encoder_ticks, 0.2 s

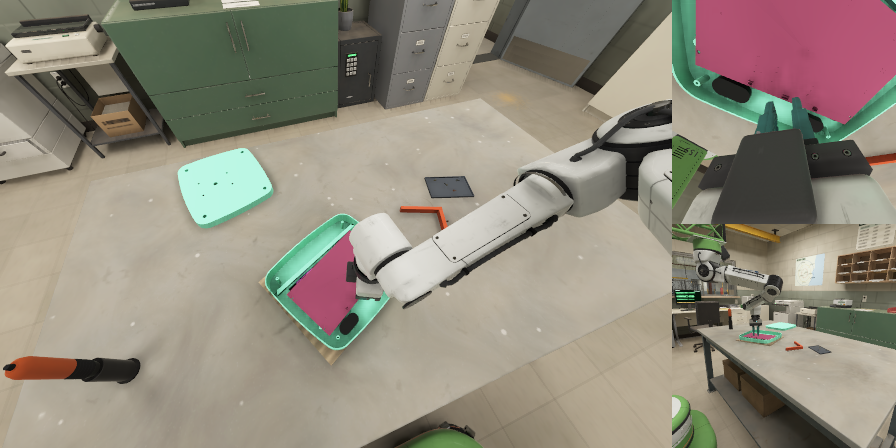R joints 49 83 -130 136 54 -69 31, 651 48 824, 0 0 -100, 90 -43 0, 24. Torso joints 453. Base. Head -20 56. Camera 509 171 1362, 52 -19 -83, -34 -94 0
2611,2996,565,3598,2666,1263,2406,24,453,0,0,2048,1822,2686

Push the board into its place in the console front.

2588,3032,524,3604,2650,1312,2237,24,458,0,0,2048,1823,2686
